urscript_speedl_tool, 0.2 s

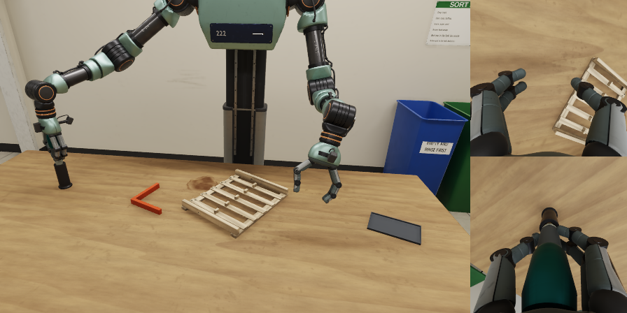R -649 472 992, -2 100 -1, 82 1 -57, 21, tips 0 -20 145, 12 20 146, -12 17 146. L 227 463 736, -29 91 -31, -95 -24 18, 70, tips 0 44 144, 12 -43 145, -12 -43 145. Base. Camera 605, 0 43 90, 100 -1 0

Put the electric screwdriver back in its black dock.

speedl(in_tool([0.000, 0.000, 0.023, 0.00, 0.00, 0.00]), a=5) # right
rq_move(243) # right
set_thumb([0.000, 0.000, 0.000]) # right
set_index([0.000, 0.000, 0.000]) # right
set_middle([0.000, 0.000, 0.000]) # right
speedl(in_tool([0.000, 0.000, 0.000, 0.00, 0.00, 0.00]), a=5) # left
rq_move(113) # left
set_thumb([0.000, 0.000, 0.000]) # left
set_index([0.000, 0.000, 0.000]) # left
set_middle([0.000, 0.000, 0.000]) # left
set_base([0.000, 0.000, 0.00])
